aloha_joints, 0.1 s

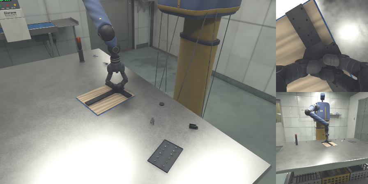R joints 75 21 -121 102 -55 -20 9, 581 -30 37, -1 4 -100, -93 36 2, 0, tips 0 -12 159, 15 11 160, -15 4 158. Torso joints 934. Base. Camera 1064 914 669, -48 -69 -54, -83 56 0
[1.311, 0.364, -2.109, 1.772, -0.958, -0.351, 0.160, 0.00, 0.000, -0.012, 0.159, 0.015, 0.011, 0.160, -0.015, 0.004, 0.158, 0.934, 0.000, 0.000, 0.000]

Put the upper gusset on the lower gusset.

[1.306, 0.362, -2.112, 1.766, -0.952, -0.351, 0.146, 0.00, 0.000, -0.009, 0.156, 0.015, 0.004, 0.156, -0.015, 0.004, 0.158, 0.934, 0.000, 0.000, 0.000]
